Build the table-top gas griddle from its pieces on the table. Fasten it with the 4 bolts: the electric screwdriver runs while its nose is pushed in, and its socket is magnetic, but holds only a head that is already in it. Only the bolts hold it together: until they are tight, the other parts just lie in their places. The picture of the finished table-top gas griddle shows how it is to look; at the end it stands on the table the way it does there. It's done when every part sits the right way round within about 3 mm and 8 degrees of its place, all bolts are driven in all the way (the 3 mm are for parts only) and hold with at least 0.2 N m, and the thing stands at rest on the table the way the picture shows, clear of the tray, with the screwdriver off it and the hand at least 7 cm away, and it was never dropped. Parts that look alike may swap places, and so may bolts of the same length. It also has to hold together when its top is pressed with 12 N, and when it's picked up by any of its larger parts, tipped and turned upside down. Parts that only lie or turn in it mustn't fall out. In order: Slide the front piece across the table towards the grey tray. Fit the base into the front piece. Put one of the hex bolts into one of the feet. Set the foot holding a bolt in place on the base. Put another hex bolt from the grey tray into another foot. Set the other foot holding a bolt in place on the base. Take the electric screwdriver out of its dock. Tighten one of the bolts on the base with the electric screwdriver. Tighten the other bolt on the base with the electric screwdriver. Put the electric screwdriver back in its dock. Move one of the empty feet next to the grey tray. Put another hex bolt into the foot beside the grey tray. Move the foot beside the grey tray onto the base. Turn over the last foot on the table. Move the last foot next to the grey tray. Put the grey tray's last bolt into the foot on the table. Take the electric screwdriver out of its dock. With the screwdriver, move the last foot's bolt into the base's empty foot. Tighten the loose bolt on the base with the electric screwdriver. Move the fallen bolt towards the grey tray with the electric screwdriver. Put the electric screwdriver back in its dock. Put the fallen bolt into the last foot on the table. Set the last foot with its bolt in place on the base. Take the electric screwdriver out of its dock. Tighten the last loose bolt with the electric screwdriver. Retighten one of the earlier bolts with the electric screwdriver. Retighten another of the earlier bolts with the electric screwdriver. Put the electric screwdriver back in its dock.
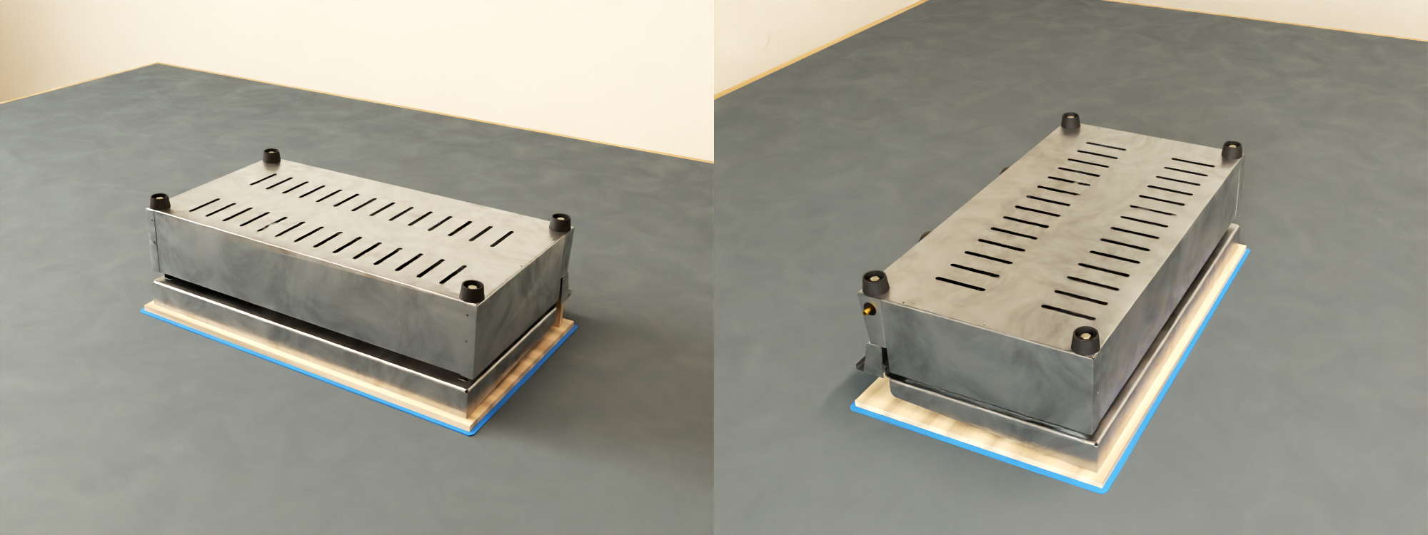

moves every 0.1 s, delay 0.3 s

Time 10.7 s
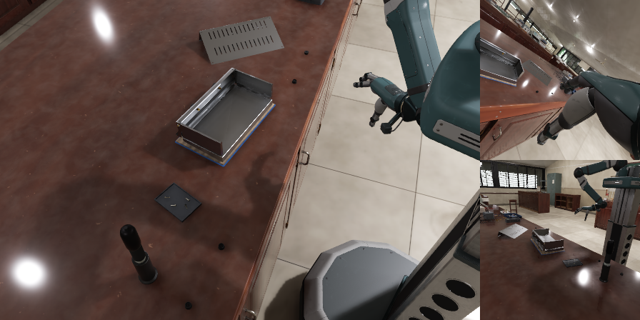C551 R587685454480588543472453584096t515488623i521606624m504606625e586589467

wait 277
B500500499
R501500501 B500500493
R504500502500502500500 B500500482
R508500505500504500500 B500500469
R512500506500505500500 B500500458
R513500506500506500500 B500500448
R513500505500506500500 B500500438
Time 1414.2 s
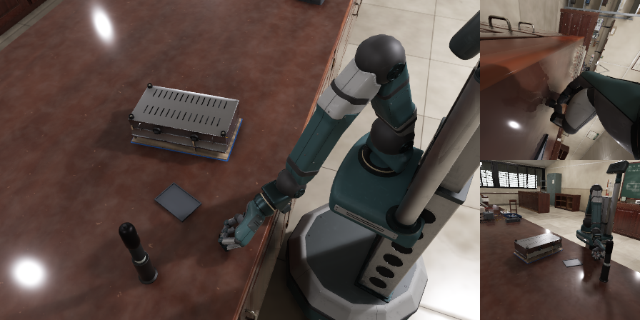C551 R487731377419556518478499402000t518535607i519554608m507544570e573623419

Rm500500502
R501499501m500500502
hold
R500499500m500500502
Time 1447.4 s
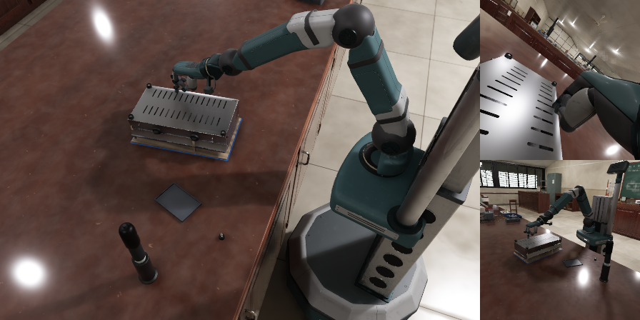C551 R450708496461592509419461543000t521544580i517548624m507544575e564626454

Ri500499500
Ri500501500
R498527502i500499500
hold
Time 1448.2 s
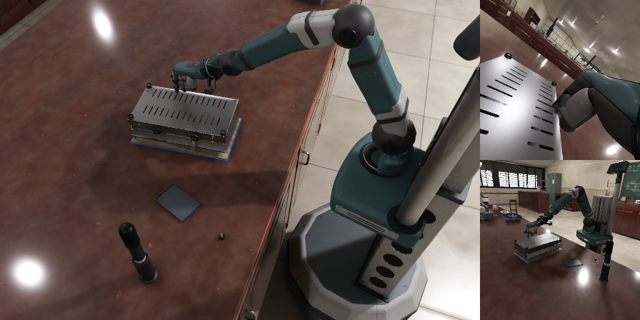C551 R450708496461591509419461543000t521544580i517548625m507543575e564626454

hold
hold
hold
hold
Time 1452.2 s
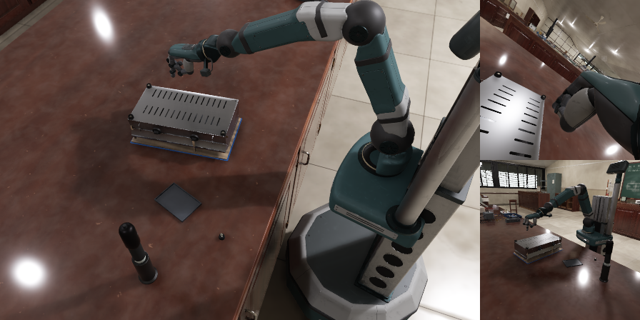C551 R449693496461592508418461543000t521544580i518548625m507544575e570623452

hold
hold
hold
hold
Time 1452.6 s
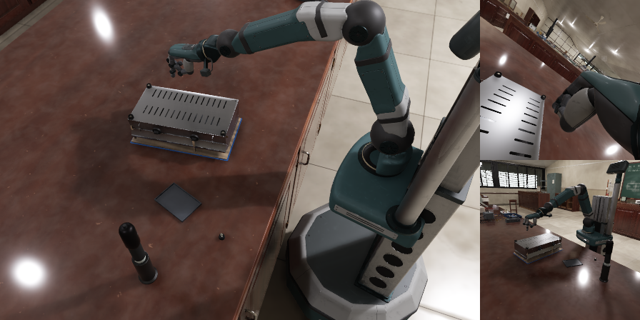C551 R449693496461592508418461543000t521544580i518548625m507544575e570623452

hold
hold
hold
hold
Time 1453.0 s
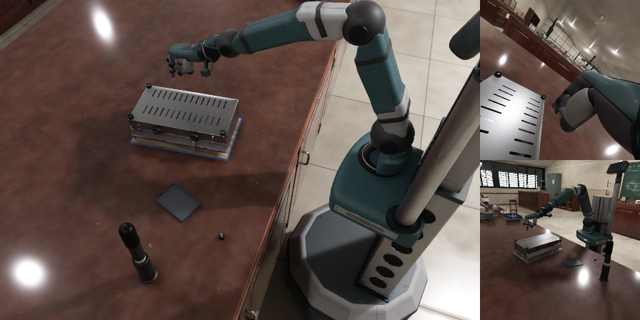C551 R449693496461592508418461543000t521544580i518548625m507544575e570623452

hold
hold
hold
hold
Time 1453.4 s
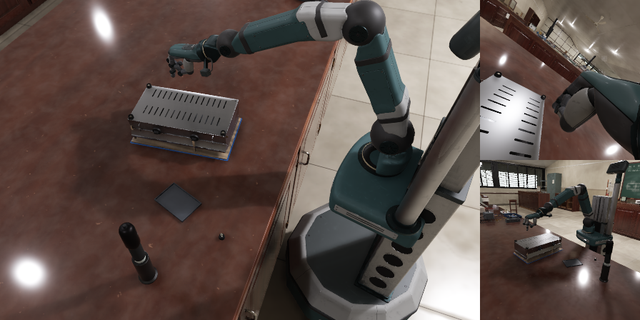C551 R449693496461592508418461543000t521544580i518548625m507544575e570623452

hold
hold
hold
hold
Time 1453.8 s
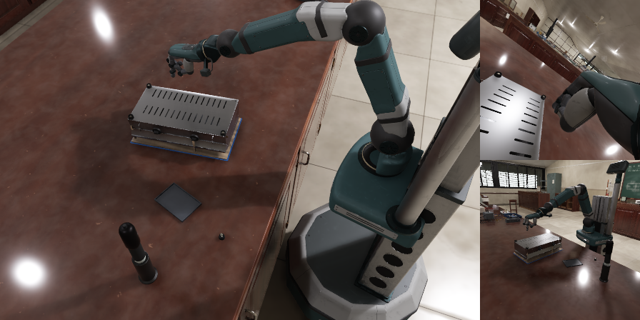C551 R449693496461592508418461543000t521544580i518548625m507544575e570623452

hold
hold
hold
hold
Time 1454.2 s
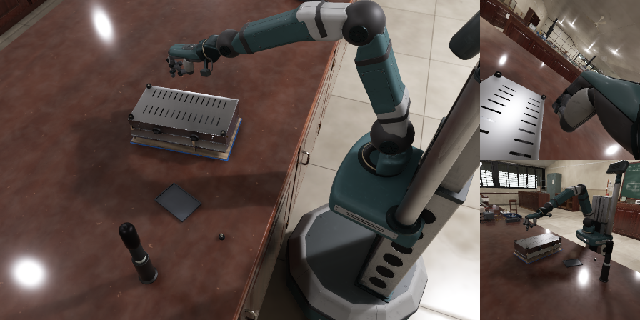C551 R449693496461592508418461543000t521544580i518548625m507544575e570623452

hold
hold
hold
hold
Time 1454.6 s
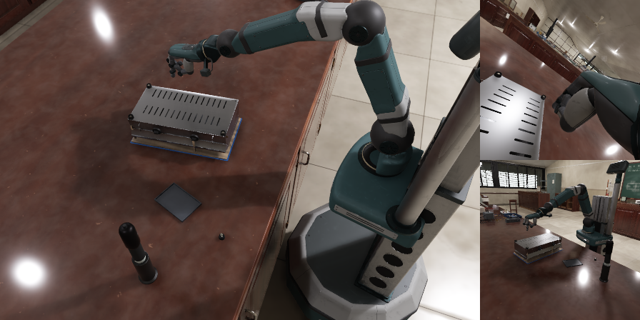C551 R449693496461592508418461543000t521544580i518548625m507544575e570623452

hold
hold
hold
hold
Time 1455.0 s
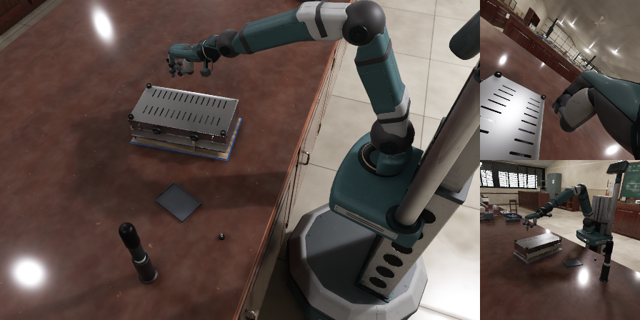C551 R449693496461592508418461543000t521544580i518548625m507544575e570623452

hold
hold
hold
hold
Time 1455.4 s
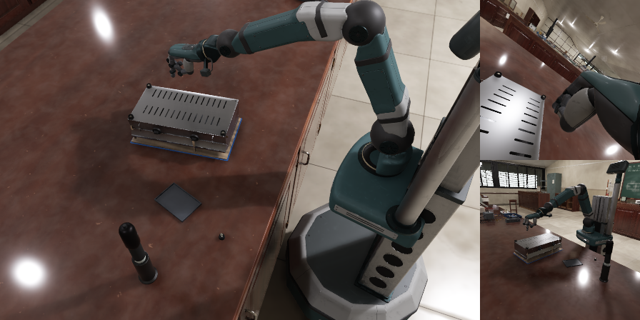C551 R449693496461592508418461543000t521544580i518548625m507544575e570623452

hold
hold
hold
hold
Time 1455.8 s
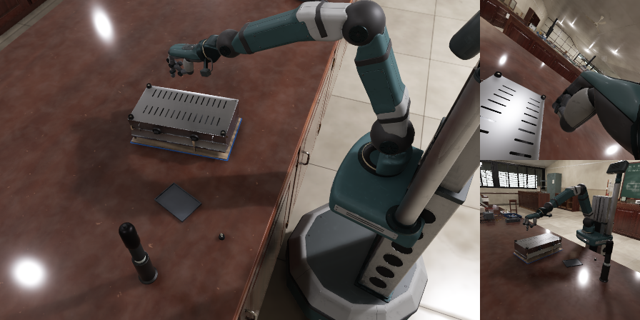C551 R449693496461592508418461543000t521544580i518548625m507544575e570623452

hold
hold
hold
hold
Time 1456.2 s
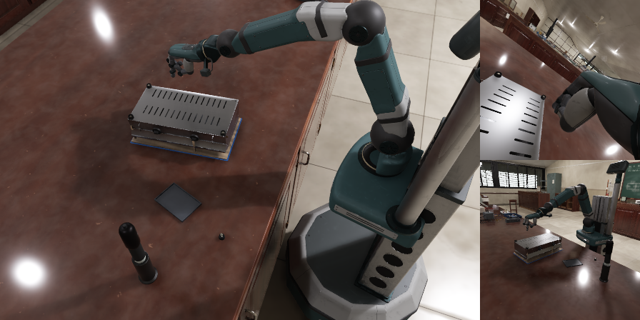C551 R449693496461592508418461543000t521544580i518548625m507544575e570623452

hold
hold
hold
hold
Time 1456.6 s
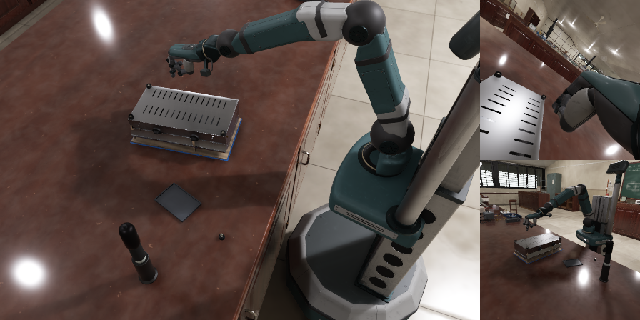C551 R449693496461592508418461543000t521544580i518548625m507544575e570623452

hold
hold
hold
hold
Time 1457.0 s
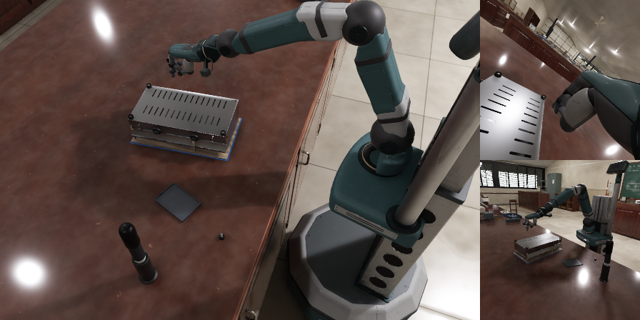C551 R449693496461592508418461543000t521544580i518548625m507544575e570623452

hold
hold
hold
hold
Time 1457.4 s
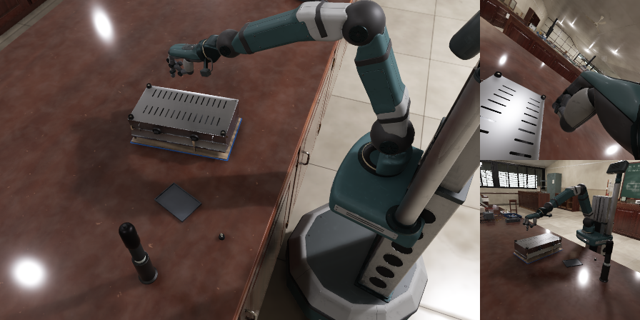C551 R449693496461592508418461543000t521544580i518548625m507544575e570623452

hold
hold
hold
hold
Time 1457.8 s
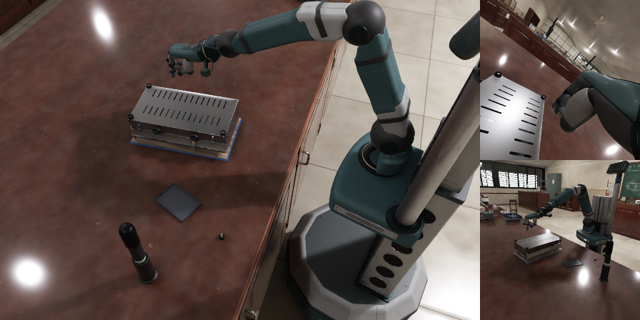C551 R449693496461592508418461543000t521544580i518548625m507544575e570623452

hold
hold
hold
hold
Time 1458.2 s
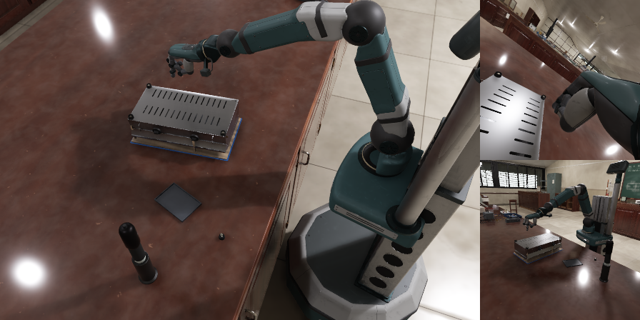C551 R449693496461592508418461543000t521544580i518548625m507544575e570623452

hold
hold
hold
hold
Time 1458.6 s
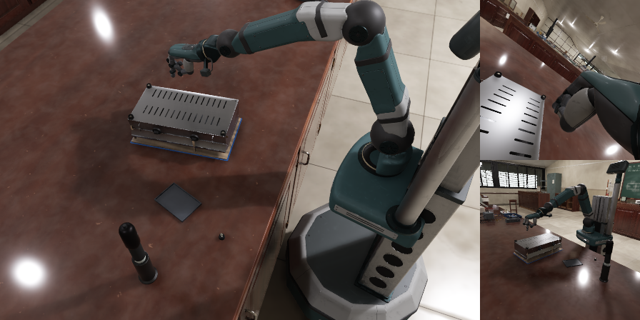C551 R449693496461592508418461543000t521544580i518548625m507544575e570623452

hold
hold
hold
hold
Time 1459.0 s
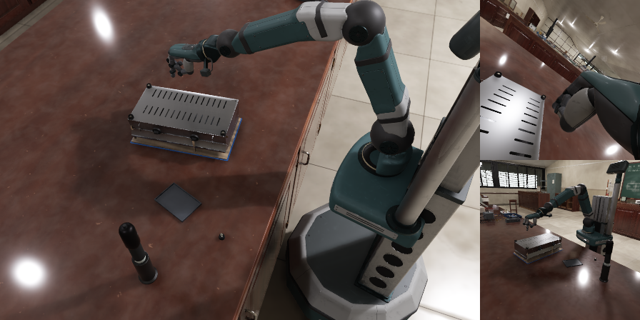C551 R449693496461592508418461543000t521544580i518548625m507544575e570623452

hold
hold
hold
hold
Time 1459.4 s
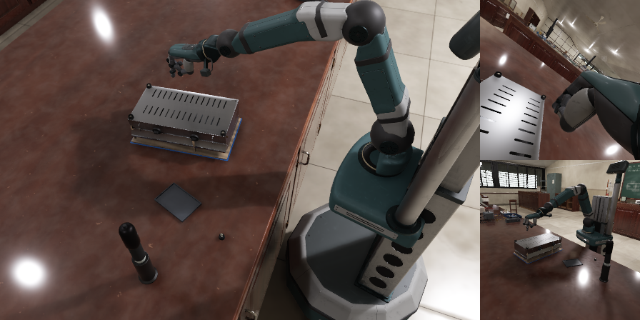C551 R449693496461592508418461543000t521544580i518548625m507544575e570623452

hold
hold
hold
hold
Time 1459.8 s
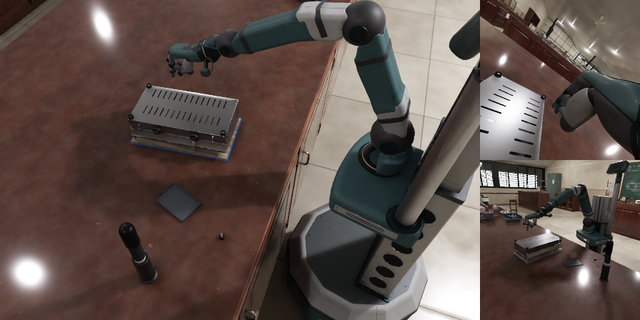C551 R449693496461592508418461543000t521544580i518548625m507544575e570623452

hold
hold
hold
hold
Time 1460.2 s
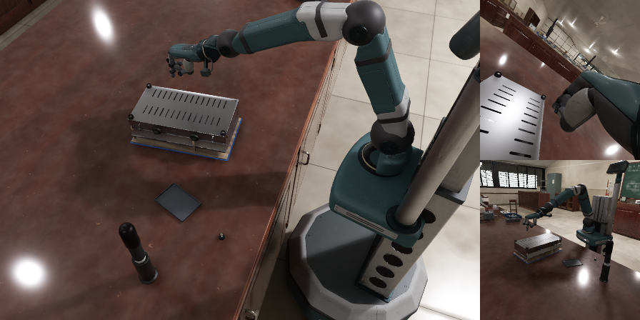C551 R449693496461592508418461543000t521544580i518548625m507544575e570623452

hold
hold
hold
hold
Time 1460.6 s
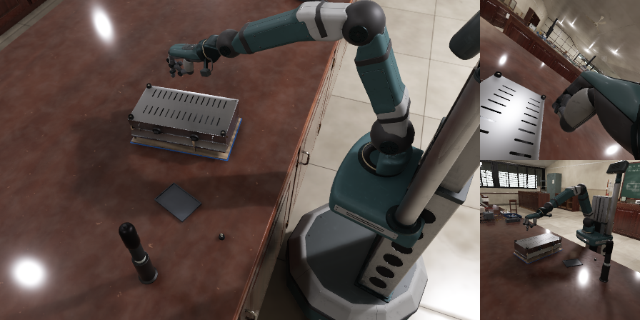C551 R449693496461592508418461543000t521544580i518548625m507544575e570623452

hold
hold
hold
hold
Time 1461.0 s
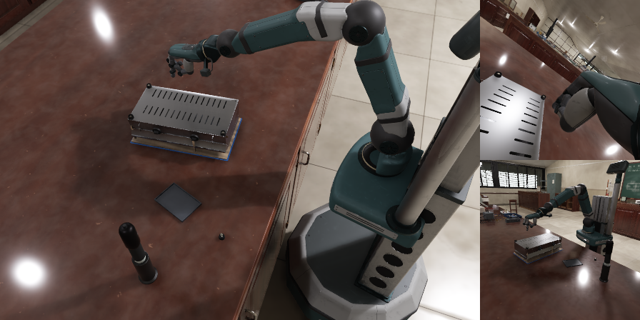C551 R449693496461592508418461543000t521544580i518548625m507544575e570623452

hold
hold
hold
hold
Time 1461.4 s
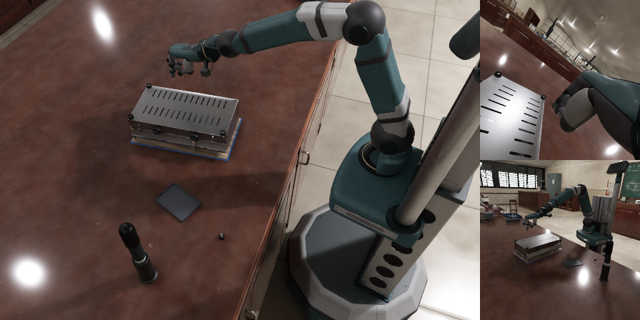C551 R449693496461592508418461543000t521544580i518548625m507544575e570623452

hold
hold
hold
hold
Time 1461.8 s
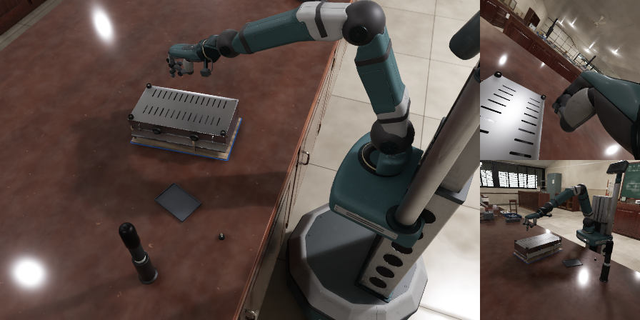C551 R449693496461592508418461543000t521544580i518548625m507544575e570623452

hold
hold
hold
hold
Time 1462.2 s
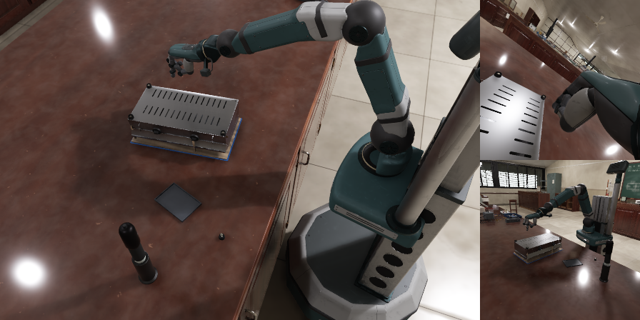C551 R449693496461592508418461543000t521544580i518548625m507544575e570623452

hold
hold
hold
hold
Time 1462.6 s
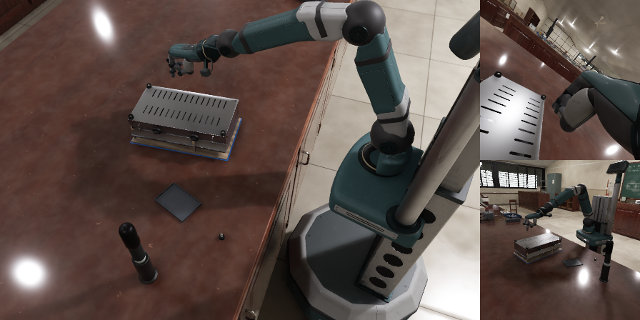C551 R449693496461592508418461543000t521544580i518548625m507544575e570623452

hold
hold
hold
hold
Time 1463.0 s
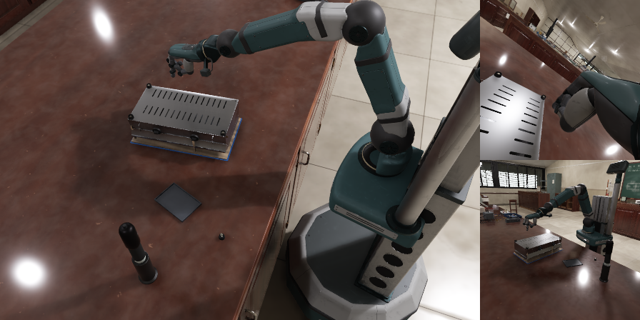C551 R449693496461592508418461543000t521544580i518548625m507544575e570623452

hold
hold
hold
hold
